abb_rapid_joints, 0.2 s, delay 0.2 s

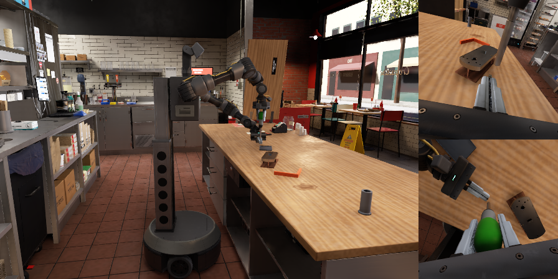R joints 113 -9 -116 73 -66 29 -56, 557 35 1022, 2 3 -100, 76 -65 0, 35. L joints 62 33 -97 75 -8 41 -127, 563 55 856, 0 -97 -23, -100 0 0, 2. Torso joints 736. Base. Camera 177 -1950 1272, 1 98 -19, 100 -1 0
T_ROB_R: MoveAbsJ [113.5,-8.9,-115.8,73.2,-66.0,29.4,-55.9], vmax, fine, tool0;
T_ROB_R: g_MoveTo 34.9;
T_ROB_L: MoveAbsJ [62.0,32.9,-96.8,75.2,-7.9,40.6,-126.7], vmax, fine, tool0;
T_ROB_L: g_MoveTo 1.7;
Set_torso [735.9];
Set_base [0.0,0.0,0.0];

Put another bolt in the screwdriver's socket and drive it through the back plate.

T_ROB_R: MoveAbsJ [113.6,-8.9,-115.8,73.3,-66.0,29.4,-55.9], vmax, fine, tool0;
T_ROB_R: g_MoveTo 0.2;
T_ROB_L: MoveAbsJ [61.9,32.4,-96.7,75.4,-7.8,39.8,-126.6], vmax, fine, tool0;
T_ROB_L: g_MoveTo 0.0;
